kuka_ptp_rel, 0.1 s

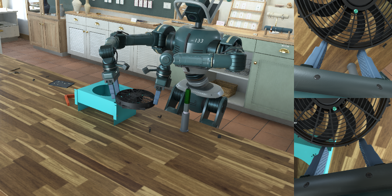R joints 93 21 -91 58 -76 90 -81, 579 -123 204, -10 18 -98, 89 46 0, 63. L joints 98 27 -96 95 -84 77 6, 484 55 198, 7 -16 -98, -88 -48 1, 62. Torso joints 365. Base. Camera 1633 826 770, -75 -54 -38, -60 80 5

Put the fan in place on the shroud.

R: PTP_REL {A1 -0.02, A2 0.09, A3 0.01, A4 0.05, A5 0.02, A6 -0.02, A7 -0.05}
R: GRIP(60.4)
L: PTP_REL {A1 0.02, A2 -0.11, A3 -0.01, A4 -0.06, A5 -0.01, A6 0.03, A7 0.05}
L: GRIP(60.1)
SET_base({forward 0.0, left -1.4, turn_left 0.00})
